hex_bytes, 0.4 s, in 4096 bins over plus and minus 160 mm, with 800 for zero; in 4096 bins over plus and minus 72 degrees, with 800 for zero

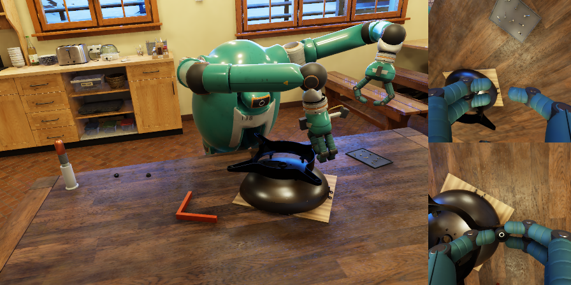R 269 411 768, 19 98 7, 12 5 -99, 11, tips 0 -14 128, 12 14 130, -12 14 130. L 517 363 1037, -25 96 -10, 79 14 -60, 22, tips 0 20 129, 12 -19 131, -12 -19 131. Base. Camera 614, -3 41 91, 100 8 0

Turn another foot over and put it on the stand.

7228CE9097CD6F77C8FFF800800800800800800800800800953814813743932809D36800800800800800800800800800800800800
